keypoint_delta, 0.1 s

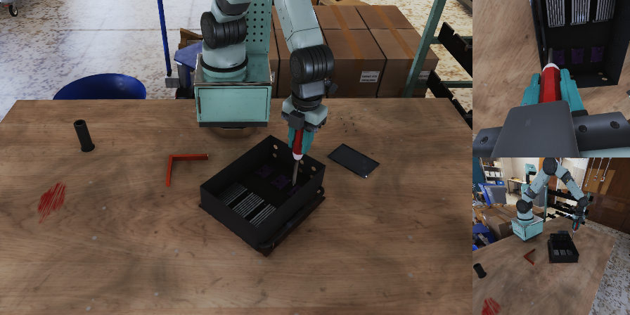R 159 623 731, 0 100 0, -79 0 62, 27. Camera 897, 0 67 74, 100 0 0

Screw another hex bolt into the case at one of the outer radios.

R480520483478500516522500484
